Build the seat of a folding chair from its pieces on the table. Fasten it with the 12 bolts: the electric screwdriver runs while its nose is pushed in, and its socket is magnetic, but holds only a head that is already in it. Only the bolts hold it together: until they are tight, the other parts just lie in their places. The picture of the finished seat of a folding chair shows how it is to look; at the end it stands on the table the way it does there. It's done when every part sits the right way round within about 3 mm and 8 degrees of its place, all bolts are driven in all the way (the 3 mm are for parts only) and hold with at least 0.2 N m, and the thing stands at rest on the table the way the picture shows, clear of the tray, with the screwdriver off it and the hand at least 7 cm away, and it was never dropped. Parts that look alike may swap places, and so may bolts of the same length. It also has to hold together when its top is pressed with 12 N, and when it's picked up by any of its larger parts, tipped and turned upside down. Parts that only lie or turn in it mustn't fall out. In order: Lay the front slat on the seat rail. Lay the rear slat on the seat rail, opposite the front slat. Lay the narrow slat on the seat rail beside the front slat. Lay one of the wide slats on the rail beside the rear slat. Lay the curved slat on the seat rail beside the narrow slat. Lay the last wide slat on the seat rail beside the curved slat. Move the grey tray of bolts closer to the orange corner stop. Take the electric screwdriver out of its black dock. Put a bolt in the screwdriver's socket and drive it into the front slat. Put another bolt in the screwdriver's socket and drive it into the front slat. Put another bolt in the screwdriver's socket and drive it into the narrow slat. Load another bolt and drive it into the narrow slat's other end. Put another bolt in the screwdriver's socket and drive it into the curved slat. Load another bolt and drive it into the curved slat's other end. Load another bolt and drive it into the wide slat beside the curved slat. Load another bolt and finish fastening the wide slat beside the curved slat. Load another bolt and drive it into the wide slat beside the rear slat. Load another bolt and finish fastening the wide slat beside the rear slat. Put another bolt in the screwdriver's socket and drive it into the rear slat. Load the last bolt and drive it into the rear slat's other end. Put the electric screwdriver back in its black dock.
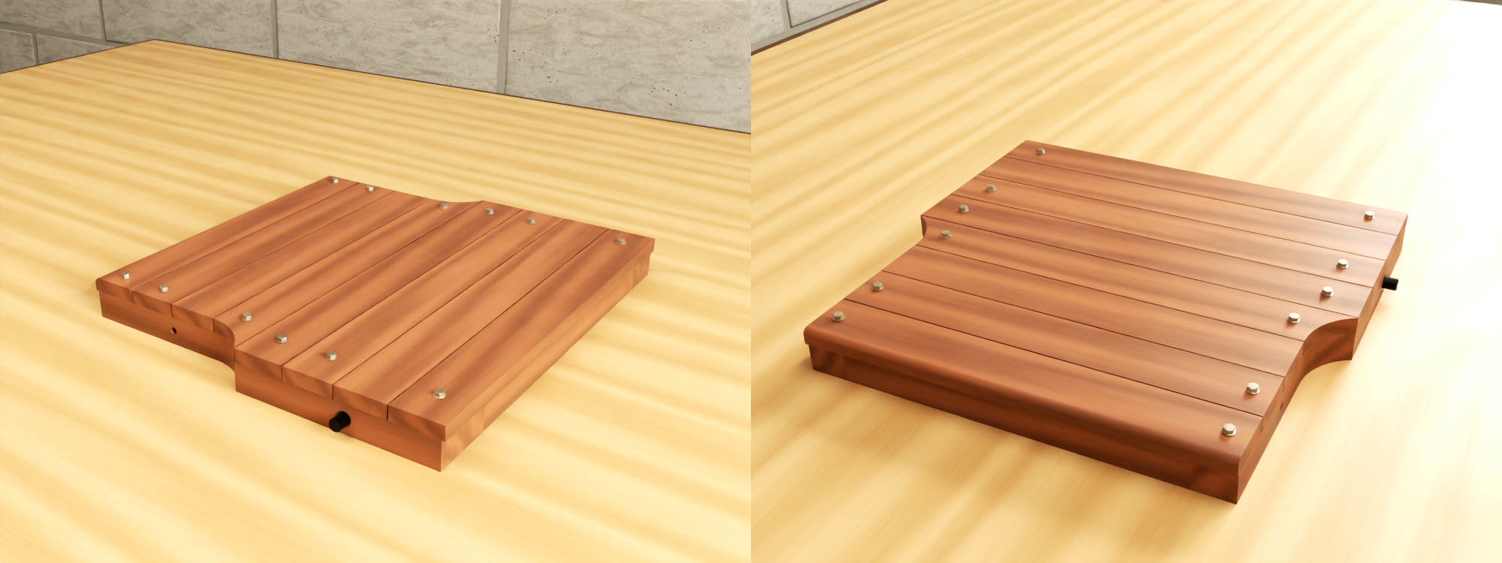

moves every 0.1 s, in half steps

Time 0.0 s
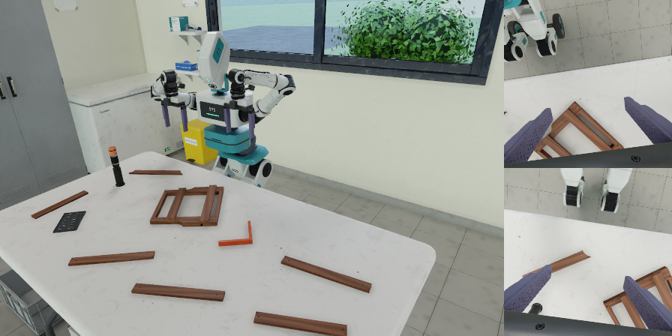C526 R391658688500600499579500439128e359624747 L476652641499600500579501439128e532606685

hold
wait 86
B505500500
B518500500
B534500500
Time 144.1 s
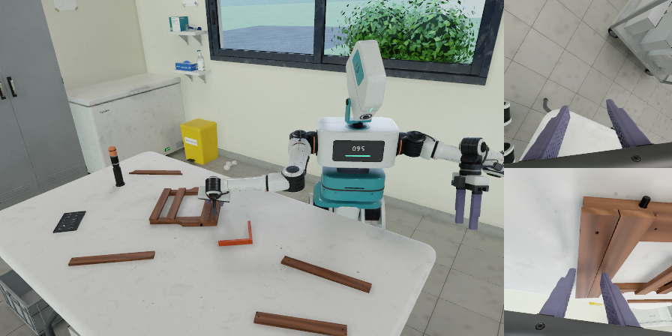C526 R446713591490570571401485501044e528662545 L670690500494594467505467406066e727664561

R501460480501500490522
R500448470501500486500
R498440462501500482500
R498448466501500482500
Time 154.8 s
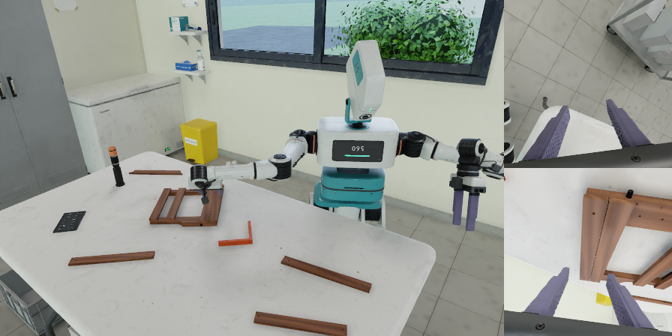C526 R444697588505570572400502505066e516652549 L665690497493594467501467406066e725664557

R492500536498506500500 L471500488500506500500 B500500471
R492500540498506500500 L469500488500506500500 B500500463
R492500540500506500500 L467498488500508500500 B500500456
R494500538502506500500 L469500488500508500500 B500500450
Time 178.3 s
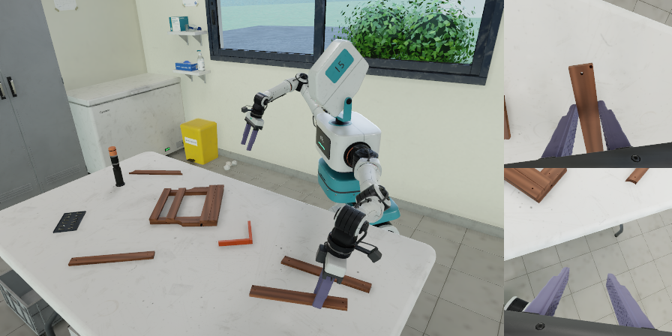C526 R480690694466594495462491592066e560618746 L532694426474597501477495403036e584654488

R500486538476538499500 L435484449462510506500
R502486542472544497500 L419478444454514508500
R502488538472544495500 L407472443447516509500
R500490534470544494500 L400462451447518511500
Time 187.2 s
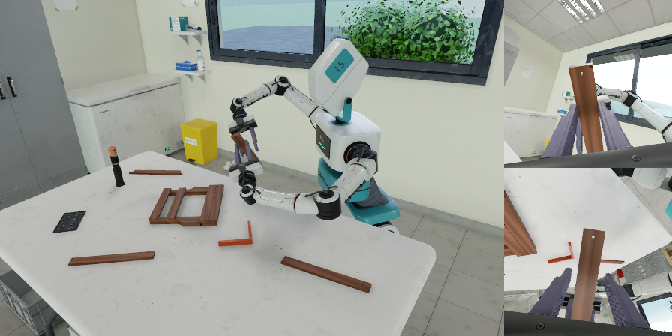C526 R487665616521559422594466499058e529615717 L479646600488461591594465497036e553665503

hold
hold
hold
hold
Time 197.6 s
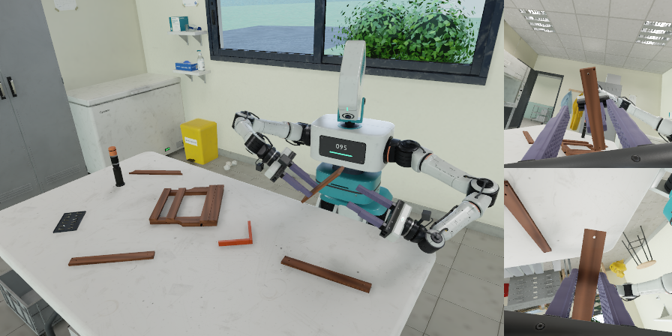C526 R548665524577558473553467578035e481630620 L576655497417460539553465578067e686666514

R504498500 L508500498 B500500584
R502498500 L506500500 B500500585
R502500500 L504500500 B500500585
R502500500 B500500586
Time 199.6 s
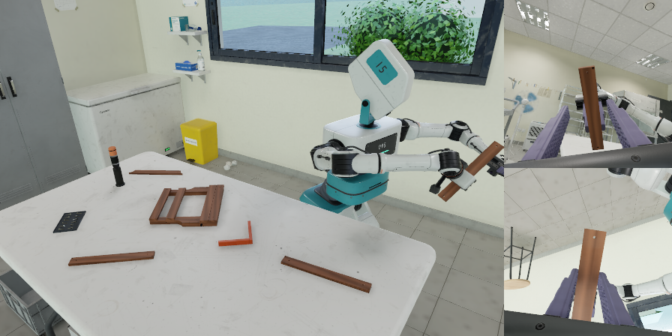C526 R678665534553559561447467578035e566630508 L712654549433460438448465578067e738665659

R498500492502502502500 L491500489500504500500 B500500554
R497500490500502502500 L493502488 B500500550
R499500490 L493500488498504500500 B500500547
R497498490500502500500 L491500487 B500500543
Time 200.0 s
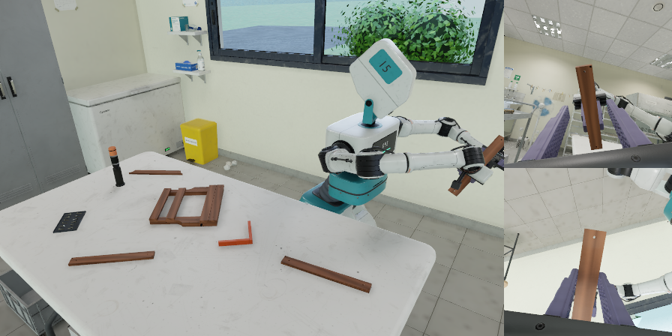C526 R691665544543559568437466570035e585630503 L720654564441460430439466571067e732666676

R493500490500504500500e488476505 L491500485500504500500 B500500538
R489500487500504500500e481458511 L491500483 B500500534
R489498487500504500500e483458513 L493500484500504500500 B500500530
R489500487500504500500e485466513 L493500484500504500500 B500500525
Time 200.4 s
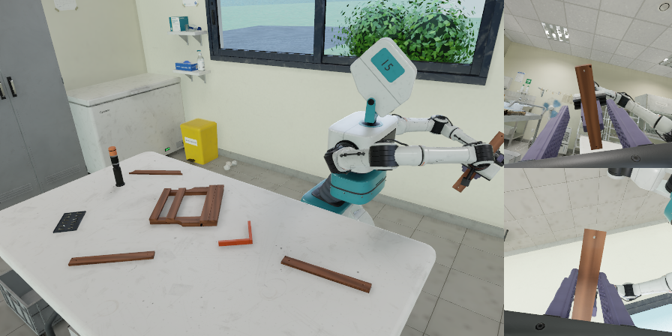C526 R696665550538559571432466565035e595623503 L724655572446460426434466567067e727666686

R489500487500504500500e483470511 L493500484500504500500 B500500520
R489500485500504500500e483474509 L491498482500504500500 B500500515
R489500485500504500500 L491500482500504500500 B500500510
R489500485500504500500e484486505 L491500482500504500500 B500500506
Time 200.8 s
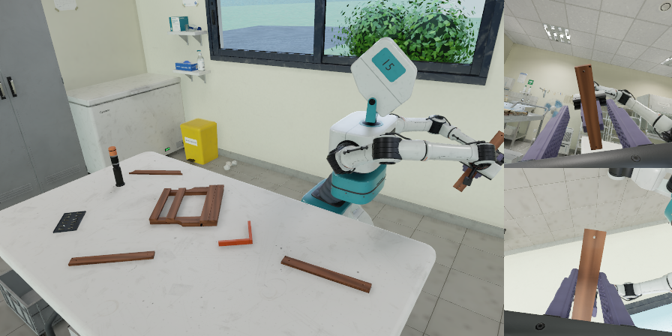C526 R697665551537559571432465564035e597618505 L725655573447460425433466566067e725667688

R489498485500504500500 L493500482500504500500
R491498489500504500500 L493500486500504500500
R492500492e490492501 L495500488
R494500494500502500500 L498500494
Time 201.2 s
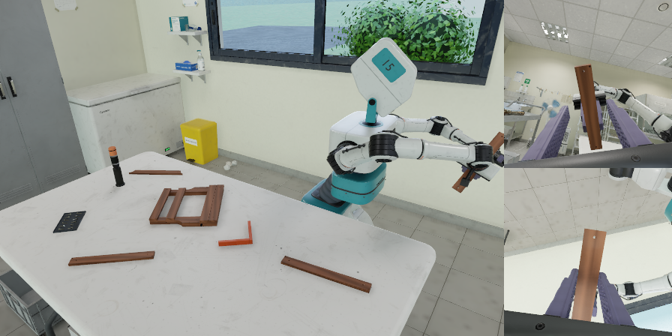C526 R695665549539559571433466566035e595616505 L724654570445460427435466568067e726667684

R498500498
R500500500
hold
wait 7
B498500500
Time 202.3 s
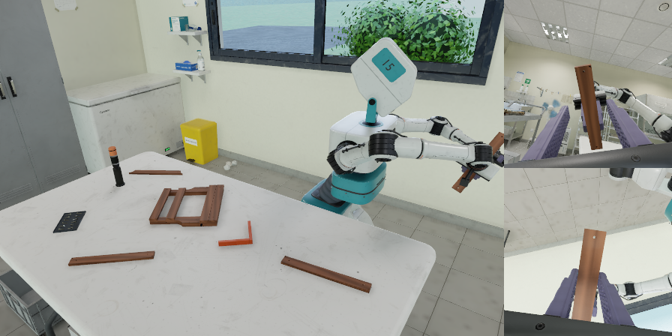C526 R695665549539559570433466566035e594616505 L724654570445460426435466567067e726667684

B491500499
B481500499
R496498500 L496498500 B471500498
L496498498 B462500497
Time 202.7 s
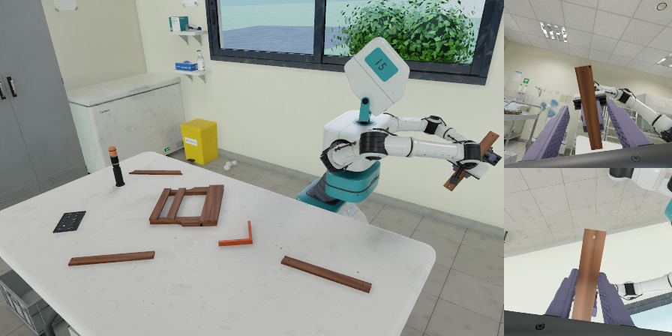C526 R687665554539559570434465566035e588616510 L716655575445460427435466568067e720667688

R496498498 B453500497
R498498498500502500500 B446500497
R498498500 L498498500 B441500496
R498500500 L498500498500502500500 B437500496
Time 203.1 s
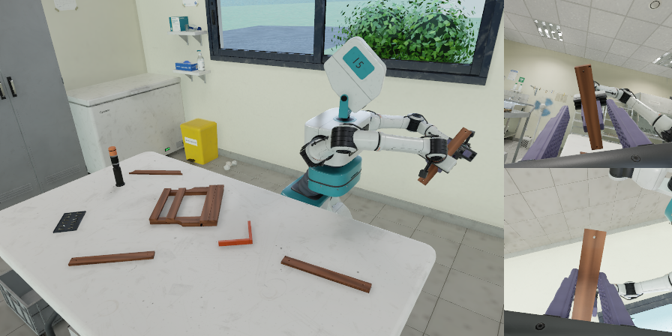C526 R667665567541559569435465568035e568616524 L696654588444460428436466569067e703667701

L498500498 B434501496
B433501495
B433500495
R498500498 L500500498 B434500496
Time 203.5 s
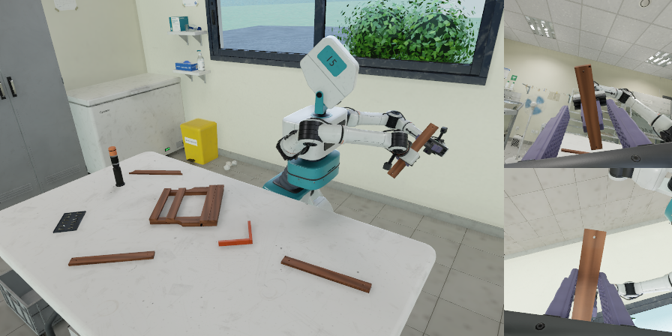C526 R643665584542559569436465569035e543616542 L672654604442460429437466570067e681667716

B437500496
R502500500 B442500496
B447500496
R502500500 L502502502 B454500497
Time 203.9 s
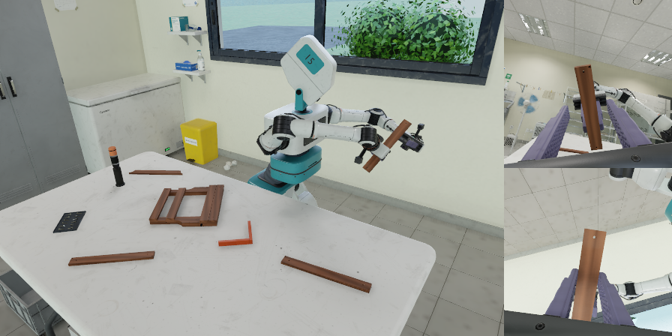C526 R622665599543559568437465569035e522616559 L652654619442460429438466571067e661667731

R502500502 B463500498
R504500502 L502502502 B472500498
L504502500500498500500 B481500498
R502500500 B491500499
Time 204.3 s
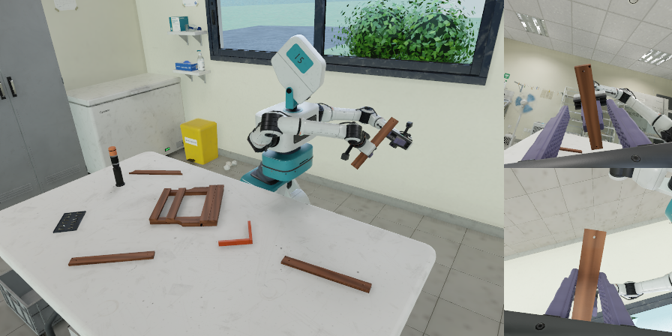C526 R614665606543559568437466570035e511616567 L643654626442460429438466570067e651667740

L502500500500500500500 B498500496
R498502494 L498502492500502500500 B501500488
R487500485500504500500 L489500479500506500500 B500500476
R475500475500508500500 L480498469500508500500 B499500464
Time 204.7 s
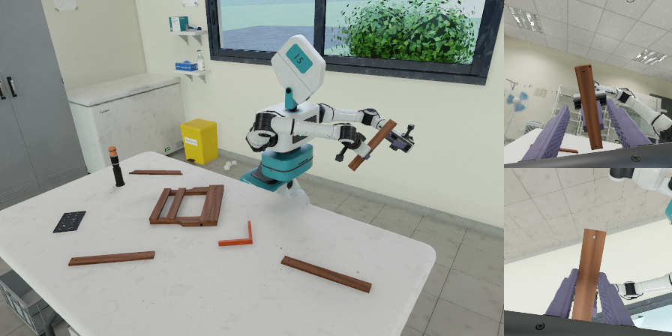C526 R608665600548560565442465574035e505616568 L638655617436460434444466575067e653668733

R467498472500510498500 L474498463500510500500 B499500453
R467498474500510498500 L474498463500510500500 B500500444
R471500478500508500500 L474500467500508500500 B500500436
R473500483500506502500 L477500473500506500500 B500500430
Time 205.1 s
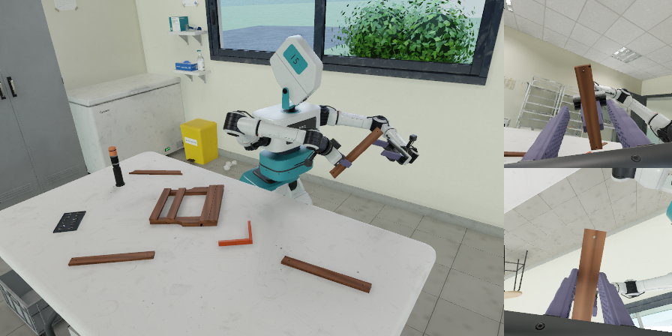C526 R584665582563559551462466586035e476616574 L618655592422460452464466587067e658669702

R477500487500506500500 L479500481500506500500 B500500426
R480500491500504500500 L483500485500504500500 B500500424
R486500495500504500500 L487500489500502500500e497494486 B500500423
L494500496 B500500424
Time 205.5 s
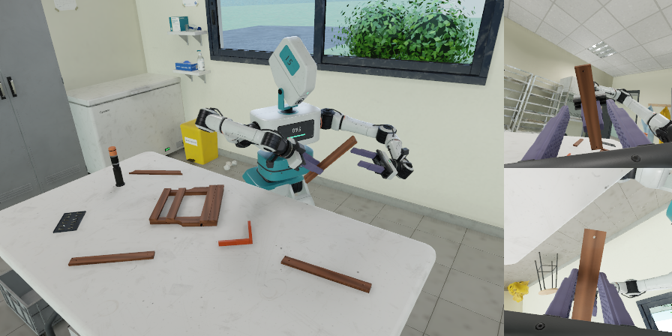C526 R554665571574559533486466593035e447616591 L590655571412460474488466593067e656669666

B500500427
R506498500500498502500 L506500504 B500500432
R514500503500496502500 L514500507502498500500 B500500438
R520500503500494500500 L522500507502494500500 B500500446
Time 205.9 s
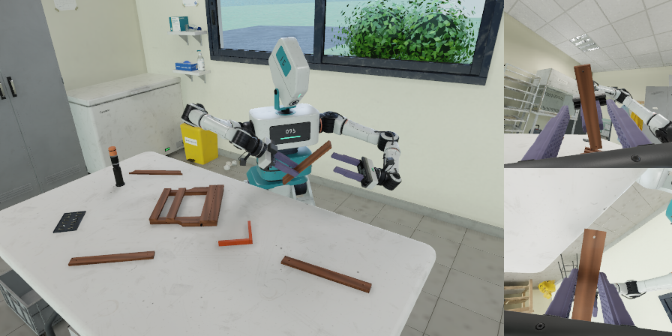C526 R532665568578559519504466594035e430616609 L567654562409460491506466594067e649668641

R526500501500494500500 L528500509500492500500 B500500456
R532500502500492500500 L534500510500492500500 B500500466
R538500502500492500500 L539500512500492500500 B500500477
R540500502500490500500 L543500512500492500500 B500500489
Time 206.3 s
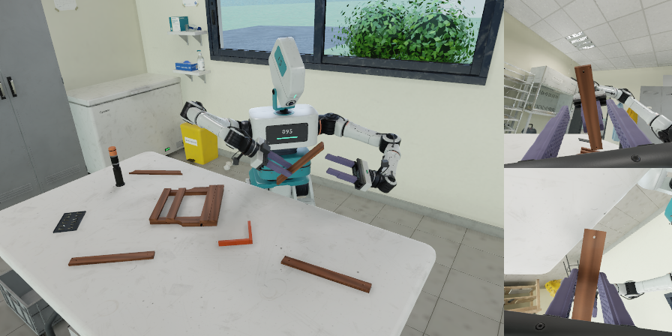C526 R528665568579560516507465594035e428615616 L563654561409460494509465593067e649668634

R540498500500490500500e528504471 L543500512500490500500
R536500502500492500500 L537500512500490500500
R522500501500496498500 L524500509
R510500501 L512502505
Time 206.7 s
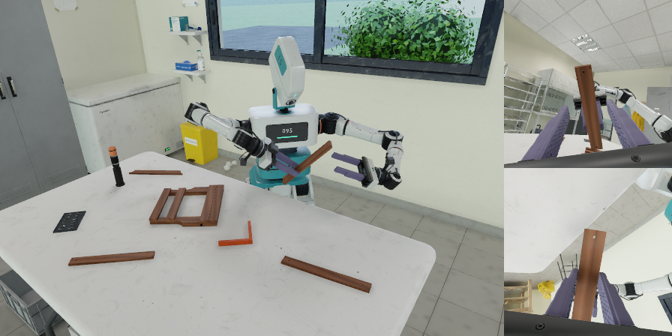C526 R535665568578559520502465594035e433616611 L570654563409460488503465594067e654667641

hold
R502500500500498500500
hold
hold
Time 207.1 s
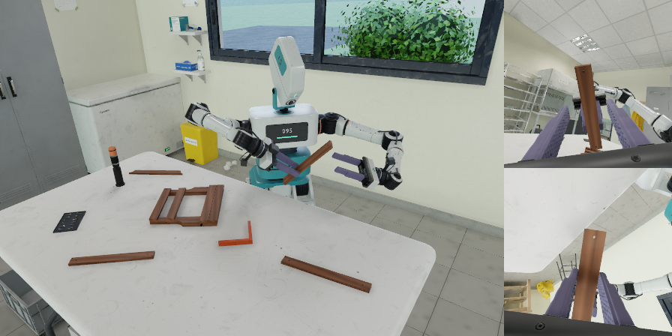C526 R535665568578559521501465594035e434616611 L570655563409460489504465594067e654667641

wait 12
R498500500
R488500495496500502500 L504504500504498496500
R474500491492498504500 L508508502509498490500
R455498486484498507500 L516512505515496483500
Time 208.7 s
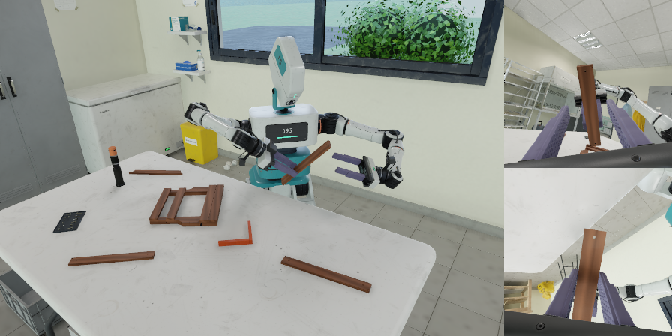C526 R533665567577561520501468595035e433616612 L571655563408463487502463593067e655666642

R435498481477498511500 L522520505521494477500
R413494475473496515500 L528524509528492471500
R399494471469496518500e462492538 L533530512532490466500
R393494472469496518500 L537532514536488462500
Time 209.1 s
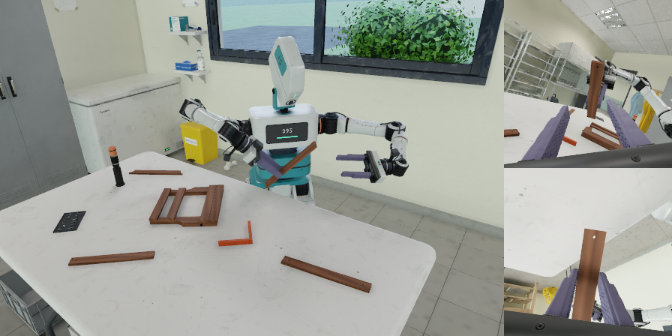C526 R515664562570571508501488599035e426613619 L577661565404487476487446583067e661659653

R391492476469494518500 L539534514536486462500
R391490482471494521500 L541534514536482464500
R390490488473494521500e460504546 L541534514536480464500
R392488492475494521500 L541532516536478464500
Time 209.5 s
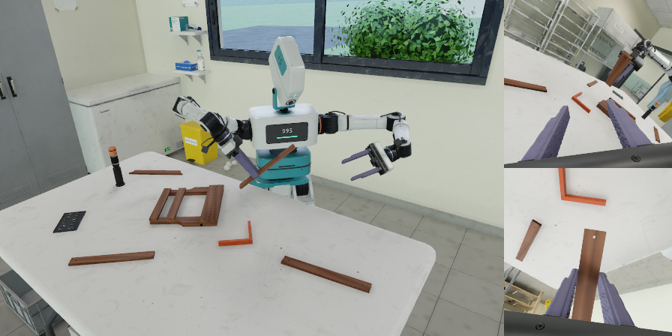C526 R491662558559580494497510599035e416613629 L585668568409521465460433563067e664652665

R392490496477494519500 L543532516536476464500
R392490500479494519500 L547534516536474466500
R390492504481494519500e464524540 L549534517534472466500
R391494510483492519500 L549534515532470466500
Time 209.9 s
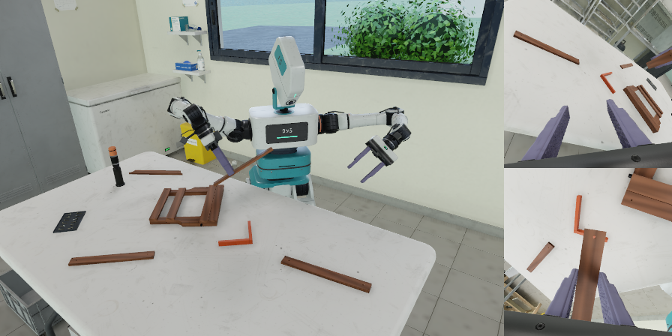C526 R467660558548586482490525596035e408617639 L595675572426553459433434535067e665649672

R391496518485492519500 L549532515530468466500
R391500522487492519500 L551532517530466466500e498476502
R392506526487490519500 L551530517528464465500
R392512530489490519500e466558534 L551528517524462465500
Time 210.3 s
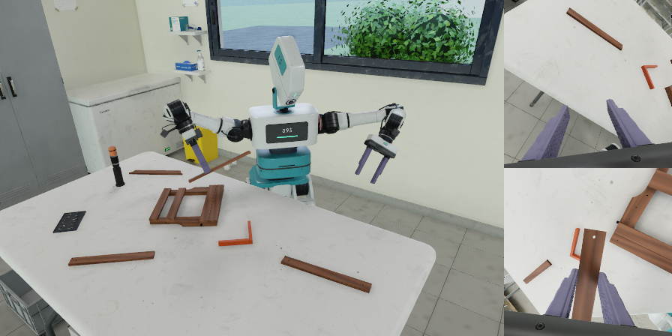C526 R444660563538589475480534592035e400625648 L606682575454578458413450502067e665644672

R396516535491488518500 L551528519522462465500
R400522537493486518500 L551524519520462467500
R406528539495484518500 L547522516518464469500e489466479
R412538541497480518500 L541518514513470473500
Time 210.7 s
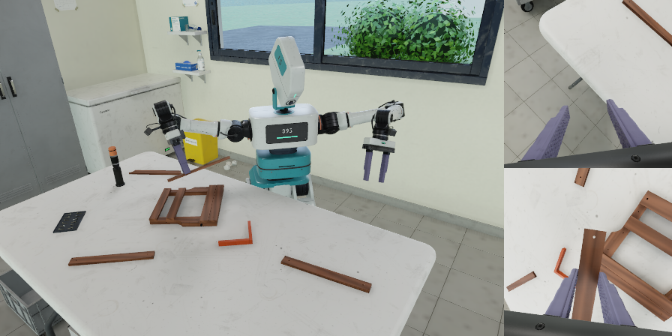C526 R422665571529592473466537586035e394641654 L617688579487592462408474471067e663639669

R418544542499480516500 L532512510509476478500
R438540535499482514500 L520508507507484486500
R459534526501484510500 L510504505504492492500
R467530522501484510500 L506502504502496496500
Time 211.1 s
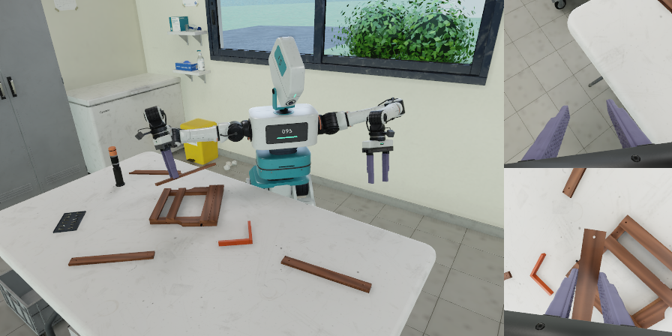C526 R408674578524594475451534580035e392658653 L622690581502594466410487458067e662636666

R467528520502486508500e500526508 L506504504500496498500
R469534522502484508500e497514522 L504502502500498498500e500496500
R469540526503476510500e499510526
R464542528501474510500e499514526 Le500490498
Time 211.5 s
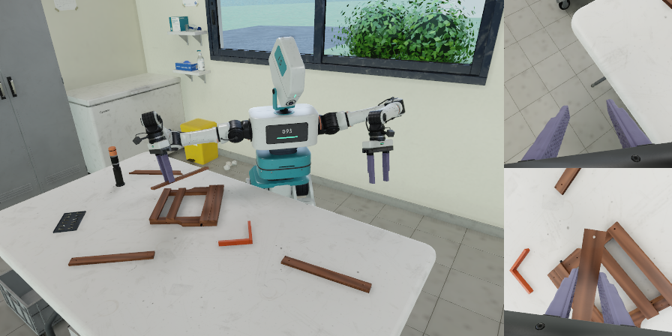C526 R401681583521595479438530572035e392663656 L623689581504594466411488457067e662634666

R469554526503470510500
R471562524505460514500
R473562521507452516500
R479560513507450516500
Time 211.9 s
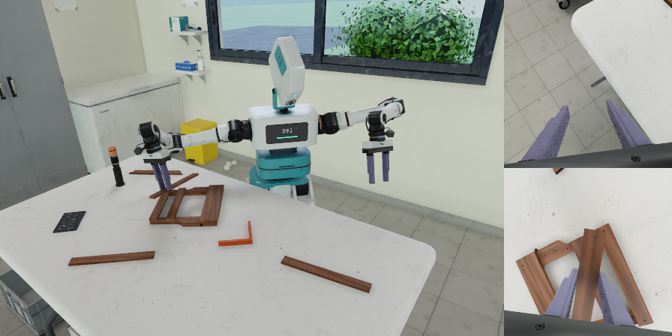C526 R394694588517598488417520552035e392667660 L623690582504594466411488457067e662635666

R486552505507450518500e500492504
R490542499507450518500
R492530496507454516500
R494522494505462514500
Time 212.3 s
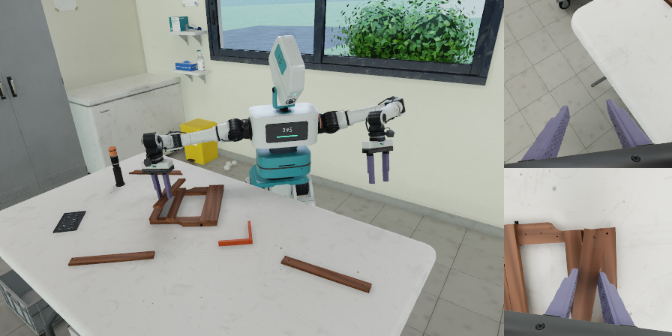C526 R392703588506600498402506518035e392665659 L623690582504594467411488457067e662635666

R494512492503470510500
R496506494504480506500
R498502496502488504500
hold
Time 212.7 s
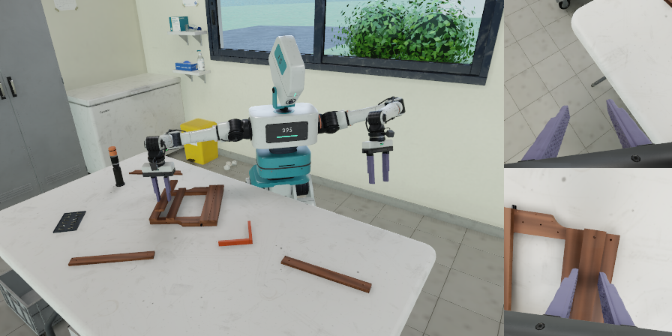C526 R391705587500600501400500501035e392662658 L623690582504594467411488457067e662635666

hold
hold
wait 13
R500502500
R500506502500500506500
